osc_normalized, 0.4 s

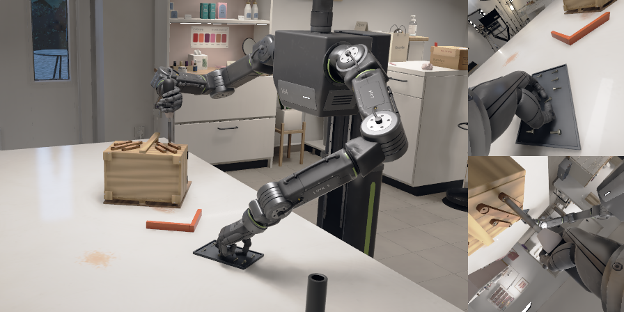R 482 -186 285, 79 60 -15, -62 77 -17, 0, tips 14 40 102, 18 46 104, 4 29 98, -11 39 103, -23 39 90. L 480 287 0, -13 -18 -97, -81 59 0, 3, tips 15 -28 90, 15 -51 92, 6 -37 63, -8 -34 55, -18 -33 50. Base. Camera 1152 1484 622, -47 -84 -26, -88 48 4

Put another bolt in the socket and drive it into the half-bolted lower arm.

[0.000, 0.000, 0.000, 0.000, 0.000, 0.000, 1.00, 0.000, 0.000, 0.000, 0.000, 0.000, 0.000, 0.000, 0.000, 0.000, 0.000, 0.000, 0.000, 0.000, 0.000, 0.000, 0.001, -0.003, -0.005, 0.000, 0.000, 0.000, 0.99, -0.001, -0.038, -0.015, 0.008, 0.037, -0.021, 0.000, 0.000, -0.027, 0.000, 0.000, -0.013, -0.001, 0.000, -0.013, 0.000, 0.000, 0.000]
